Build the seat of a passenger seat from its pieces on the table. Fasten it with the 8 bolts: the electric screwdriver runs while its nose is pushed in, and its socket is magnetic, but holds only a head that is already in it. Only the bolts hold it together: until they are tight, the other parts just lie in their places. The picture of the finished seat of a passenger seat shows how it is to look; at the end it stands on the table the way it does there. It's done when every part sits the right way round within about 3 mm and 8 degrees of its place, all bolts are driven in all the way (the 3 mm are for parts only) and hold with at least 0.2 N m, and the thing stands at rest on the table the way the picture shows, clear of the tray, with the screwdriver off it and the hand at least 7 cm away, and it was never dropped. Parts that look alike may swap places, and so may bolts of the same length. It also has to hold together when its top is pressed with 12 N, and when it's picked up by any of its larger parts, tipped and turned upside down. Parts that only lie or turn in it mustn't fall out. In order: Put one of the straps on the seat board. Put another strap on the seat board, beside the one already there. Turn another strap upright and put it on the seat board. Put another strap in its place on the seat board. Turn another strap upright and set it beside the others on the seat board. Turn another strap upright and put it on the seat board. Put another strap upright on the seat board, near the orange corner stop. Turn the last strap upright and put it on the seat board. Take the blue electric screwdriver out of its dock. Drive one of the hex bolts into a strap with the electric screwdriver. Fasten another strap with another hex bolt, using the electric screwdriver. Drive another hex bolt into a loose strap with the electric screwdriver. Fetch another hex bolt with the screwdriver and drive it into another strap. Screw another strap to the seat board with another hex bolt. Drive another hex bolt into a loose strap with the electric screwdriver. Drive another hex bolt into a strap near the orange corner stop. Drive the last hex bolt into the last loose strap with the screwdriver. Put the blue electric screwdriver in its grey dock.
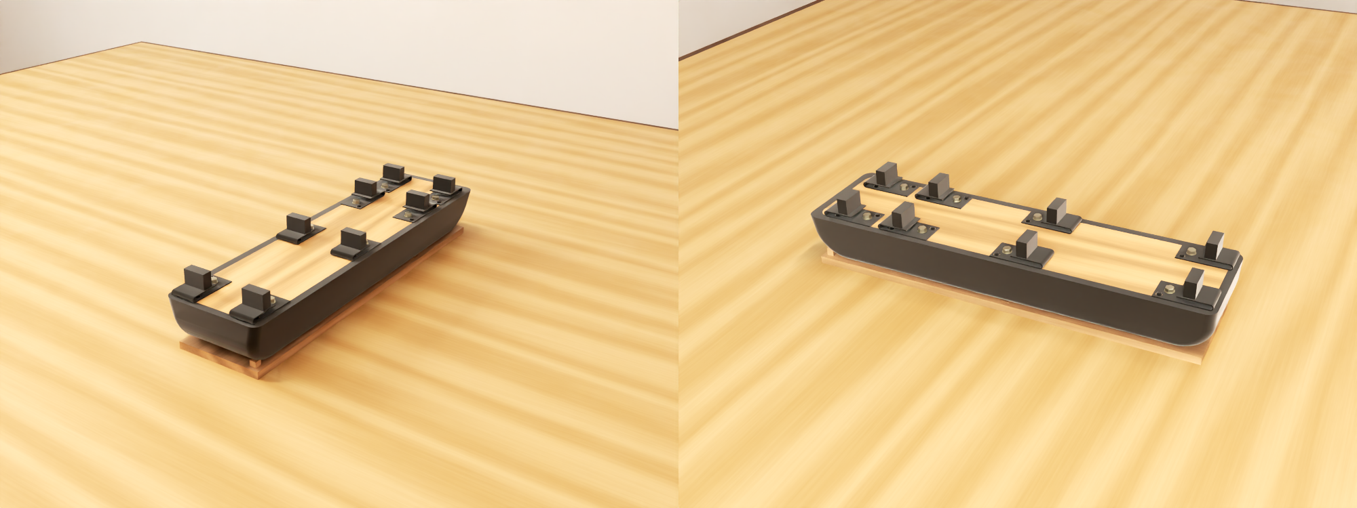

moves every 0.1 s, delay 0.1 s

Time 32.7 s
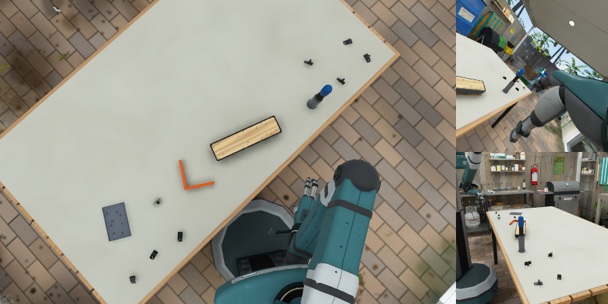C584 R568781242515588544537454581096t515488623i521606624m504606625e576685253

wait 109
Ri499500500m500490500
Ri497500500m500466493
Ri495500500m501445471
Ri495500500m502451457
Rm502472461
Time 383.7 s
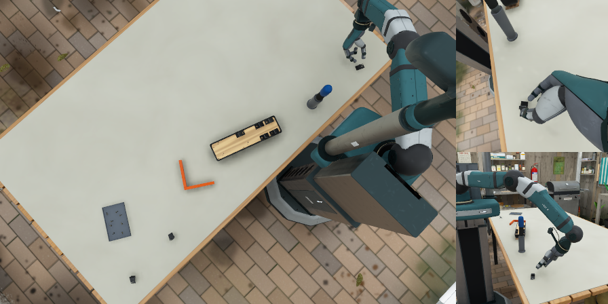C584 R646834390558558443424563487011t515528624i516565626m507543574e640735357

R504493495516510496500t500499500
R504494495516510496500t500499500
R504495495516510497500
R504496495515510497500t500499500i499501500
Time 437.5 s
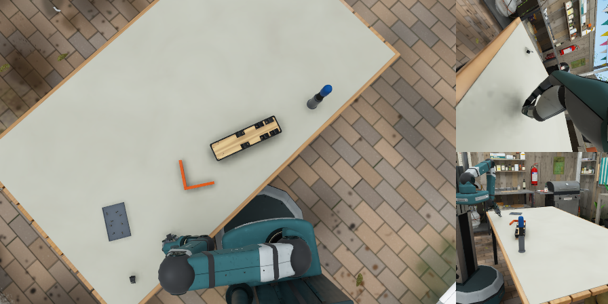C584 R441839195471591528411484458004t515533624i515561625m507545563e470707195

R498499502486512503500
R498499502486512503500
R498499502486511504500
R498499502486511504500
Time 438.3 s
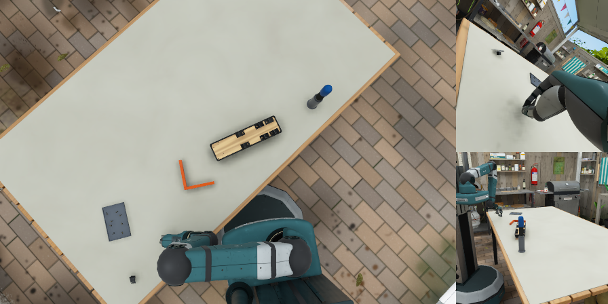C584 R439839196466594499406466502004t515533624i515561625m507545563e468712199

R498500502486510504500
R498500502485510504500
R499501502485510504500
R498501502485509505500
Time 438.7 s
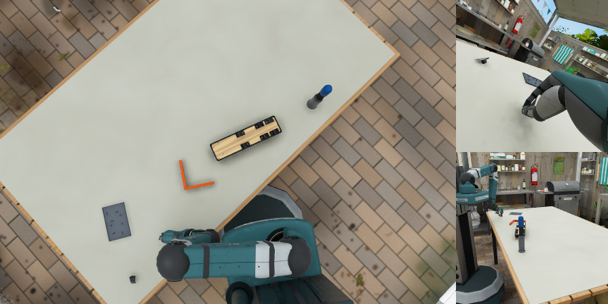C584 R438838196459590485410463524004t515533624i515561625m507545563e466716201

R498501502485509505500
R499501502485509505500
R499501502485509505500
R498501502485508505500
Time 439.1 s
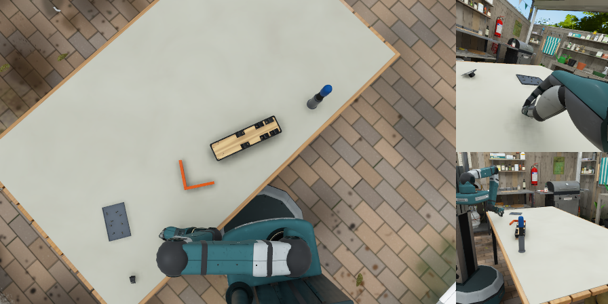C584 R437839196450582472417465544004t515533624i515561625m507545563e465722202

R499502502484508504500
R499502502484508505500
R498502502484508505500
R498502502484507505500
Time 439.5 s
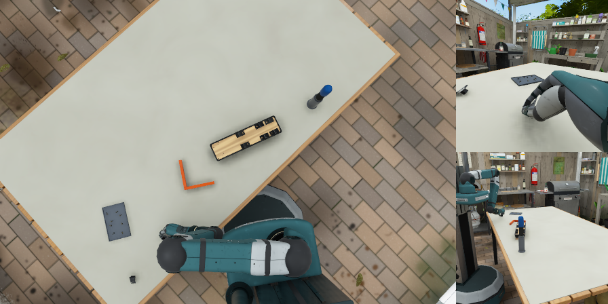C584 R436839196440570460426472561004t515533624i515561625m507545563e464727203

R498503501484507505500
R498503501485506505500
R498504501487505504500
R499505501489504503500
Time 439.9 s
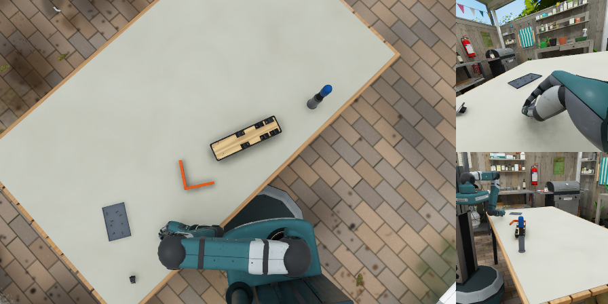C584 R434839196432555452434483574004t515533624i515561625m507545563e463734204

R499505501493503502500
R500506501496502501500
R501505500
R500503500
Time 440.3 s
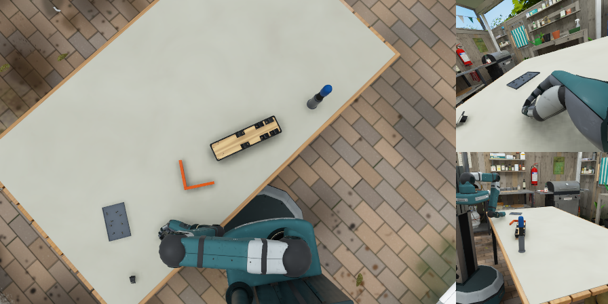C584 R434841196428546449438490578004t515533624i515561625m507545563e463738204

R500502500
hold
hold
hold
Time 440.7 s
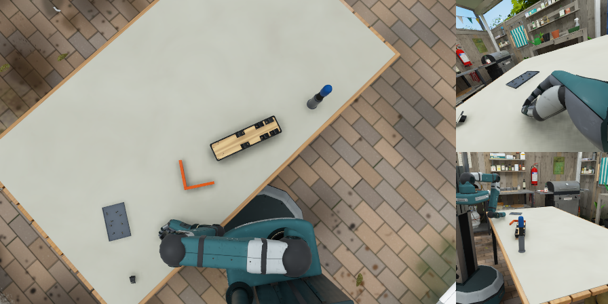C584 R434842196428546449438491578004t516534624i515561625m507545563e463739204

hold
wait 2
R500501500500500500500t500506498i501494498
Rt500501500i500499500
Rt500498500i500502500
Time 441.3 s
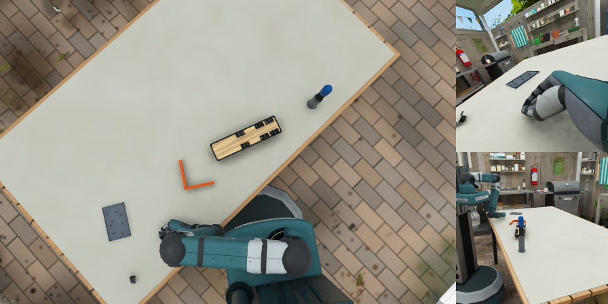C584 R434842196428546449438491578004t516534624i515562625m507545563e463739204

R500500499t500496500i500503500
Rt499493500i500505500m500500502
Ri500505500m500498504
Ri500502500m500499507
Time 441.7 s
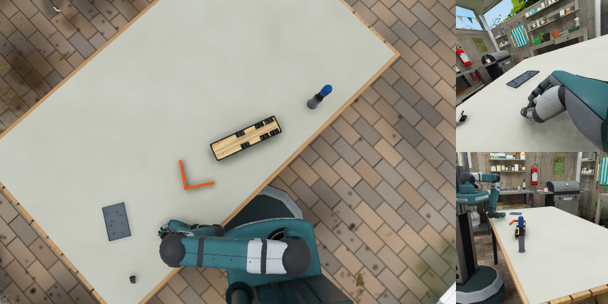C584 R434842196428546448438491578012t516529624i515567625m507545564e463739204

Rm500499507
R501499500t500499500m500500503
R501497501m500500502
R499494502t500498500i500501500m500500502
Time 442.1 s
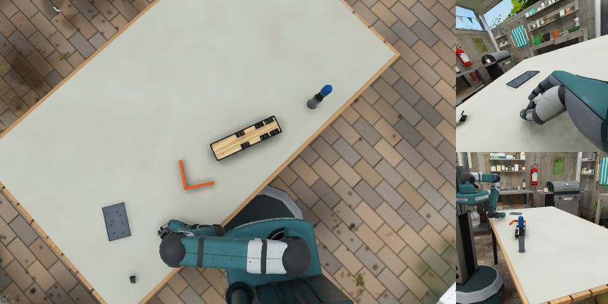C584 R434842196428546448438491578014t515526624i515568625m507543571e463739204

R496490505500501500500
R492488509500502500500t500498500i500502500m500500502
R489487513500503500500m500500502
R489489513500503500500
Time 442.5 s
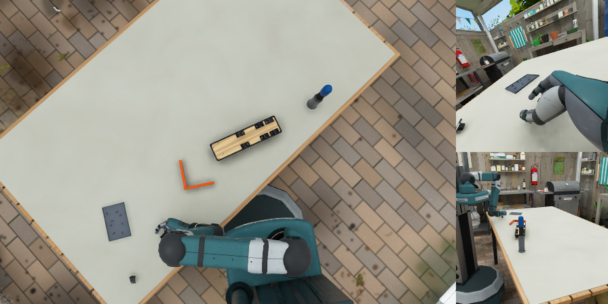C584 R431838199427546450440491579017t515524624i515569625m507543573e464735205

R492493510500502500500
R495497507
R498499504500501500500
hold
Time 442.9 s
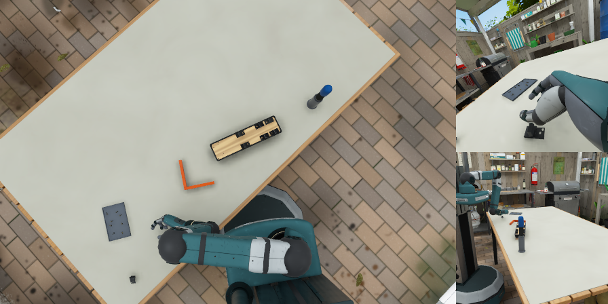C584 R428835203425546452442491581017t515524624i515570625m507543574e464731208

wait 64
R500500500501500500500
R500499500503499499500
R501497499506498498500i500499500
R501496498509496497500
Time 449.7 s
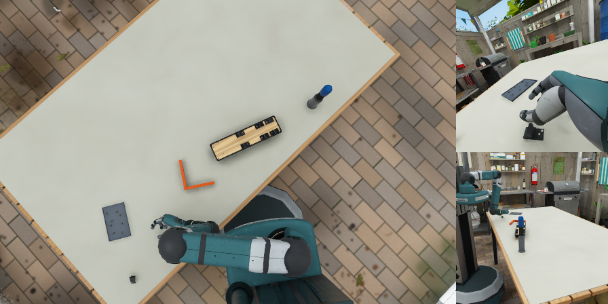C584 R428835203426547453442489581017t515524624i515570625m507543574e464730208

R501495498513495496500t500501500
R502494498515494495500
R501494497516493495500t500502500i500498500
R501494496516492494500t500506499i500494499m500501499
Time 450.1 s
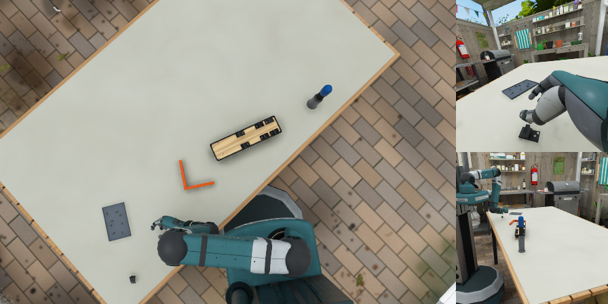C584 R429834203432560457436479574016t515524624i515569625m507543574e465725208

R500494497516492494500t501508498i501491498m500500497
R500494497516492495500t500499500i499500500m500500501
R501495496516491495500t499497501i499503501
R501496496516491495500t499496501i499504501
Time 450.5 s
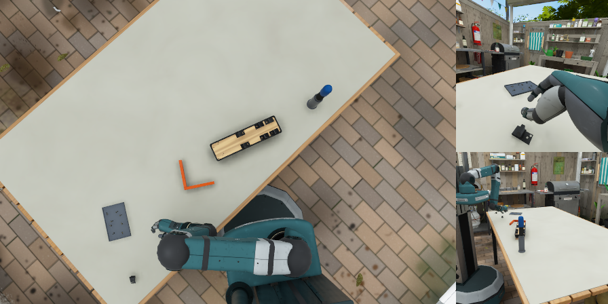C584 R429832202442574467426468559007t516530623i516563624m507543572e466717206

R501497496516491495500t500499500
R501498496516491495500
R501499496515490494500t500501500i500499500
R501500496515490495500
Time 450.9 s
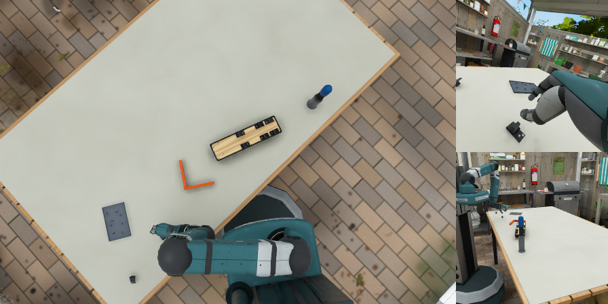C584 R430831201451585479416462540013t515527624i515567625m507543575e468711205

R502500496515490495500t500501500i500498500
R502500496515490495500t500505499i501494499m500500498
R501500496515489496500t500508498i501492498m500500497
R501500496515489496500t500500501i500501500m499501500
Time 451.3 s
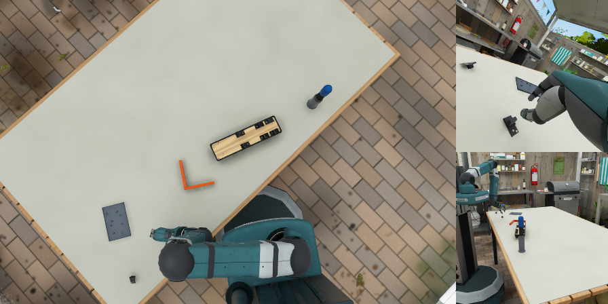C584 R431831200460591492409462518010t515528624i515565625m507543574e470707203

R501499496514489495500t500498501i499503501
R502500496514489495500
R502500496514489496500m500500501
R501501496514488496500
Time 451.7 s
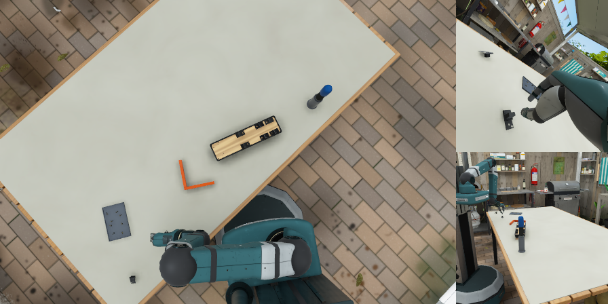C584 R432832199466594507406467495010t515529624i515565625m506544574e471703201

R501503496514488496500
R501504496514488497500
R502505496514488497500
R502506496514488496500
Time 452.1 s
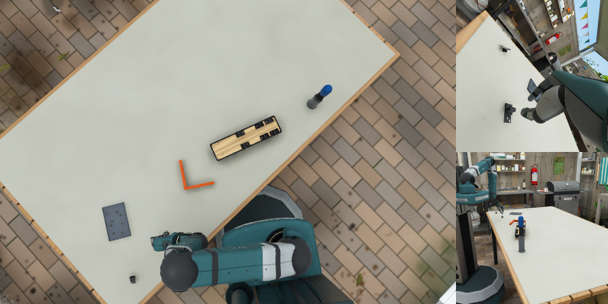C584 R433833198469593521407475472010t515529624i515565626m506544574e472702198

R502506496514488496500
R503506497513487496500
R503505497513488497500
R502504497512488497500
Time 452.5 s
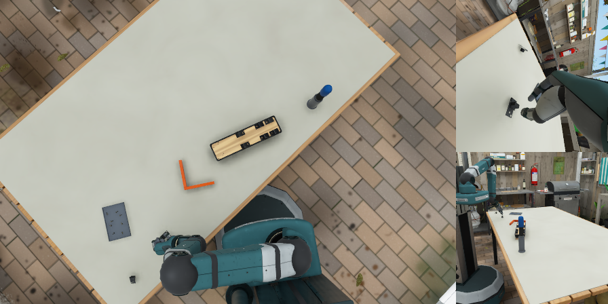C584 R434835197468588534414488451010t515529624i515565626m506544574e472702196

R502504497510490498500
R501503498506493499500
R501501499503496499500
hold
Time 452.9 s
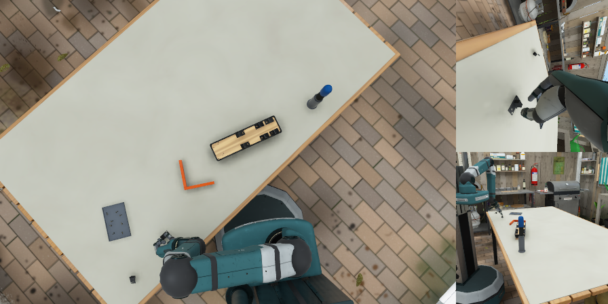C584 R434837196465584542422499438010t515529624i515565626m506544574e471703194

hold
R500500500500500500500
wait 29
R501501500501499501500
R501503500503497502500
R501506500505496504500
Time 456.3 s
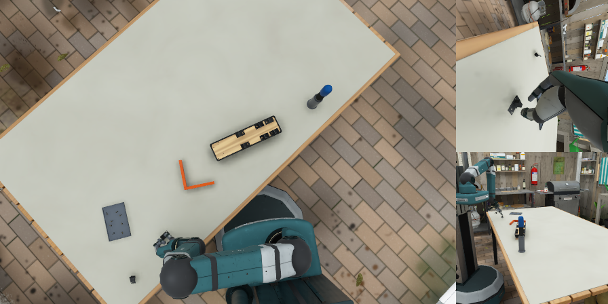C584 R434837196464583543423500436010t515529624i515565626m506544574e471703194

R500508500506495506500
R500509500505495505500
R500509500504497503500
R500508500502498502500
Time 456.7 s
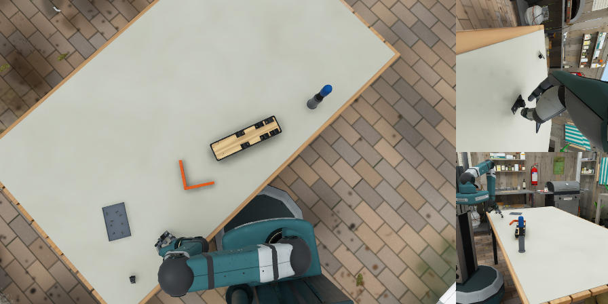C584 R434840196456577546428500431010t515529624i515565626m506544574e469709194

R500506499
hold
hold
R501500500t500504500i500496500
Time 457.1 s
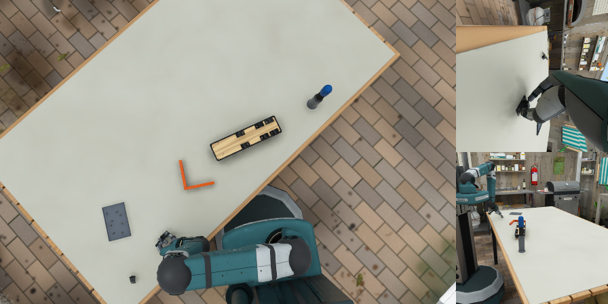C584 R434842196454575547429500430010t515529624i515565626m506544574e468712193

Rt500505500i501494500
Rt500505500i501494500
Rt500504500i501494500
Rt500504500i501494500
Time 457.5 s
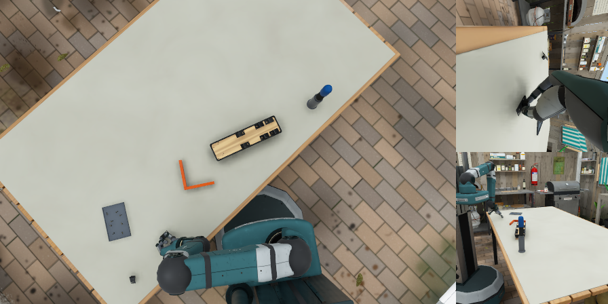C584 R434842196454576547429500430002t515534624i516559626m506544574e468712193

Rt500504500i501494500
Rt500499500i501493499
Rt500503499i500495498m500500499
Rt501506498i501494497m500500497
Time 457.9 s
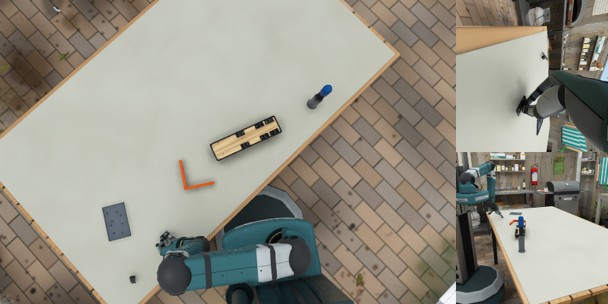C584 R434842196454575547429500430000t515535625i516555626m506544574e468712193

Rt501509498i501495498
Rm500500497
Rt500507498m500500497
Ri501494498m500500497
Rm500500497
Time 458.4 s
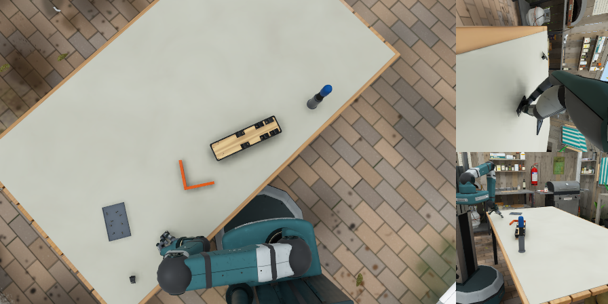C584 R434842196454576547429500430000t515536625i516555626m506544570e468712193

Rm500500497
hold
hold
hold
hold
Rt501506498
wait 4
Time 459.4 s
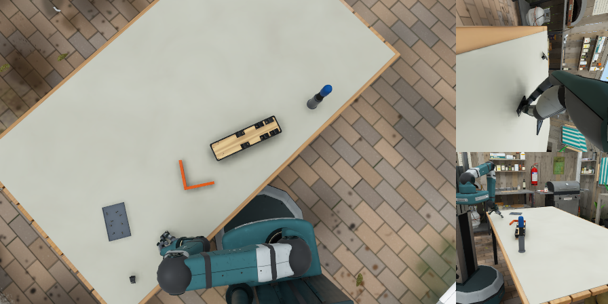C584 R434842196454575547429500430000t515536624i516555626m506544567e468712193

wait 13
R500499500
R500497500
R499493498
R498488493500498500500
R495483484500496500500
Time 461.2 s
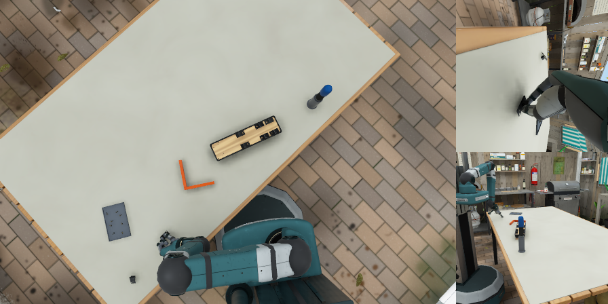C584 R434841196454576547429500430000t515536624i517555626m506544567e468710193

R492479474499494500500
R491478465499493500500
R489478457499491500500t502507499
R488480453499491500500
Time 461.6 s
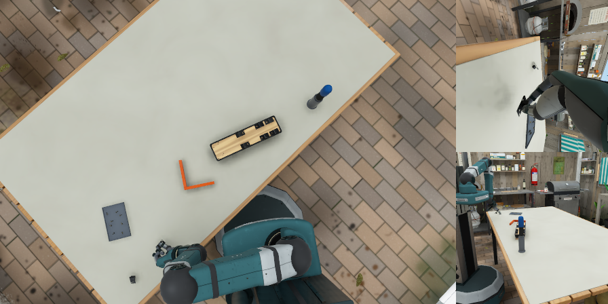C584 R431833185450576542435499424000t515536624i517555626m506544567e472702187

R488484452498491499500
R488488454499492499500
R489491458499492500500t501506498
R491494466499494500500
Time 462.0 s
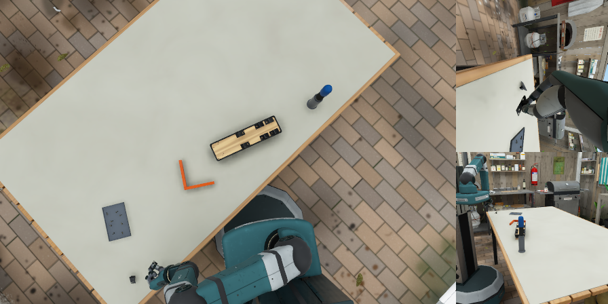C584 R425825166446577534445499416000t516536625i517555626m506544567e478695177

R495497476499496500500
R498499486
hold
hold
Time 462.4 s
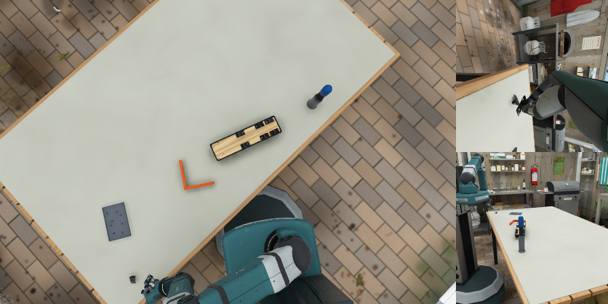C584 R422824155444577530451498413000t516536625i517555626m506544567e480695172

R501500499
hold
R500500500500500500500
R500500500 B500500499
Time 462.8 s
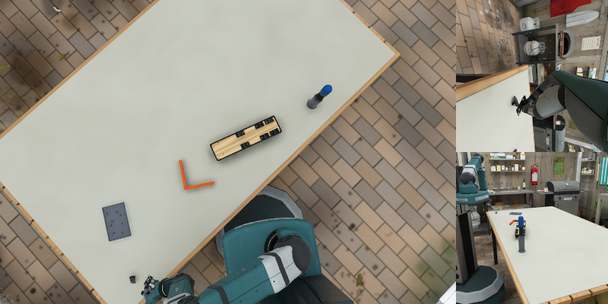C584 R422824154444577530451498413000t516536625i517555626m506544567e480695172

R500500502 B500500493
R499500507500501500500 B500500484
R497499514500503500500t500507498 B500500473
R497499518500504500500 B500500463
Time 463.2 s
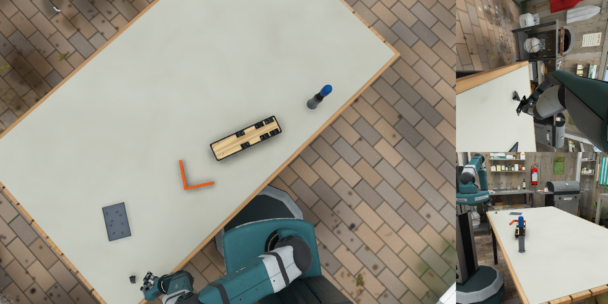C584 R421824160445577532447498415000t516536625i517555626m506544567e480695174

R497500520500504500500 B500500454
R498500520500505500500 B500500446
R499500519500504500500 B500500439
R500499518500504500500 B500500432
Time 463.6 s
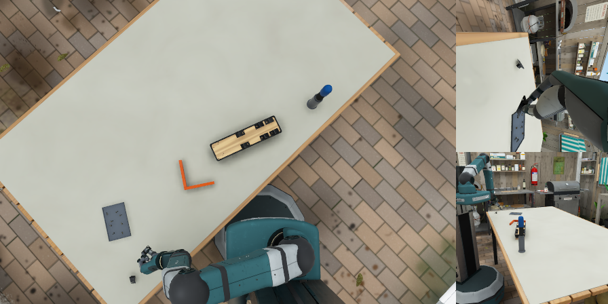C584 R419824188453577543431498428000t515537625i517555626m506544567e478695188

R502499515500503500500 B500500427
R503500513500503500500 B500500423
R502500511 B500500420
R502500508500502500500 B500500419
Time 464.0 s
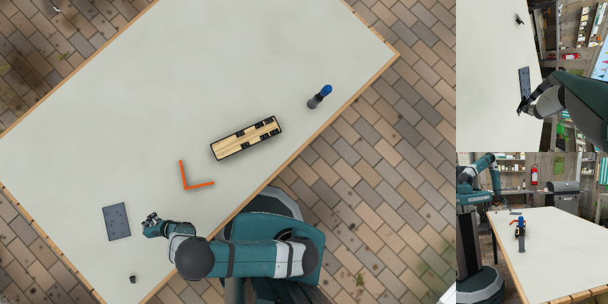C584 R425824223466577554414498449000t515537625i517555626m506544567e482695207

R502499505 B500500419
B500500421
B500500423
R499500498t501507498 B500500427
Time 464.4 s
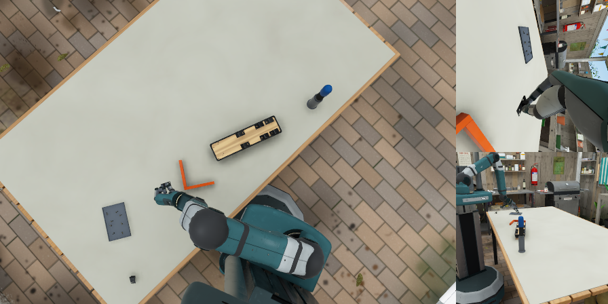C584 R439824253481577560404498472000t515537625i517555626m506544567e490694224

R497500495500499500500 B500500432
R495500492501498500500 B500500439
R493500491501497500500 B500500446
R491500489500497500500 B500500454
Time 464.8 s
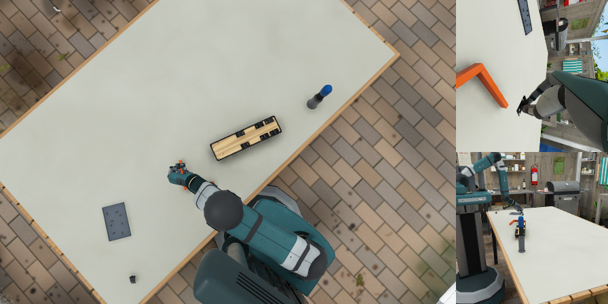C584 R453824272492577563401498489000t515537625i517555626m506544567e499695235

R490500488500497500500 B500500463
R488500487500496500500 B500500473
R486500485500496500500 B500500483
R486500484500496500500
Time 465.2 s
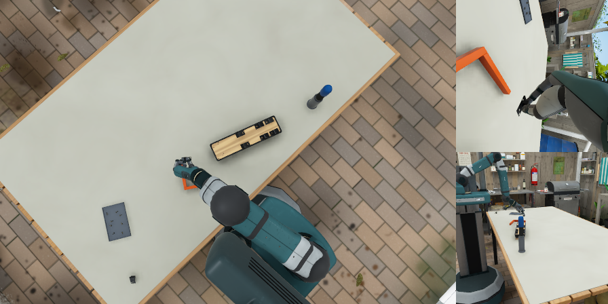C584 R457824276495577563400498494000t515537625i517555626m506544567e503695238

R487500485500496500500 B506500499
R489499488500496500500 B516500501
R494499493 B527500501
R498500497 B538500500
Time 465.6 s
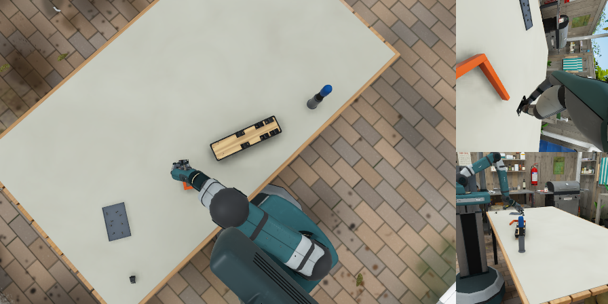C584 R456824275492577563401498489000t515537625i517555626m506544567e503695237

B547500500
B555500500
B561500500
B565500499
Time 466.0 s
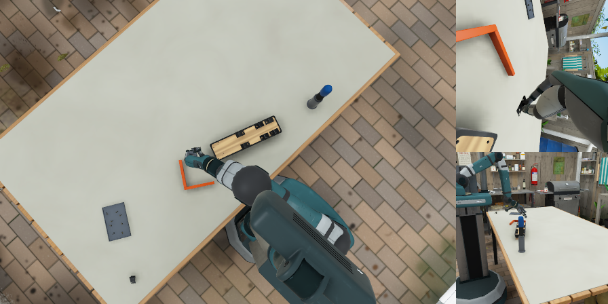C584 R470824289491577563401498489000t515537625i517555626m506544567e516695250

B567500499
B567500499
B564500500
B560500500
